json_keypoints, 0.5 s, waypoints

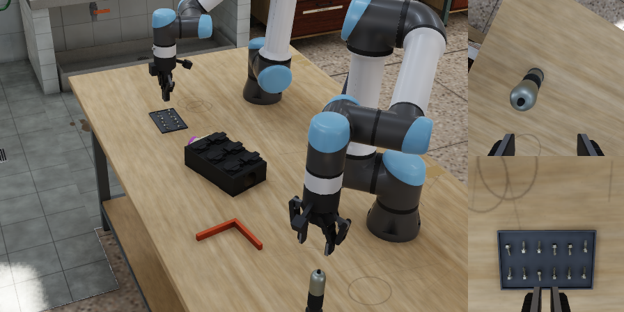R 460 -379 871, 2 1 -100, 0 100 1, 8. L 476 654 1032, 0 -1 -100, 49 -87 0, 57. Camera 1084 1538 1946, -35 -76 -55, -91 41 2
{"right": {"points": [457.5, -380.1, 990.6, 459.8, -393.3, 870.5, 459.7, -365.0, 870.7]}, "left": {"points": [475.8, 654.4, 1152.1, 494.5, 620.2, 1032.3, 457.0, 687.0, 1031.9]}}

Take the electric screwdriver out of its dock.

{"right": {"points": [457.9, -379.8, 990.6, 460.1, -393.2, 870.5, 460.0, -364.7, 870.7]}, "left": {"points": [484.4, 690.1, 1142.1, 503.3, 657.0, 1022.1, 465.7, 723.7, 1022.2]}}
